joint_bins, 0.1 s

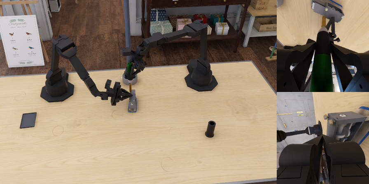R joints 50 21 123 117 54 124, 253 -14 95, -13 96 -26, 2 -26 -97, 0. L joints 69 10 81 7 61 -15, 224 -11 225, 7 -47 -88, 99 15 0, 31. Camera 1480 -94 1152, -76 8 -64, 10 99 0

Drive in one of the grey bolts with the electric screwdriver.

128 128 128 128 128 128 0 128 128 129 128 127 128 99
